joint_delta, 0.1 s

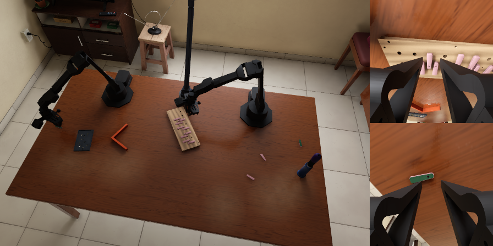R joints -40 19 99 0 62 -19, 382 -740 48, 1 0 -100, 36 93 0, 29. L joints 76 13 103 -5 49 -161, 182 41 77, 13 -23 -97, 86 51 -1, 26. Camera 1114 200 1395, -54 -10 -83, -18 98 -1

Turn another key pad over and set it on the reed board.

R499504504500492651500
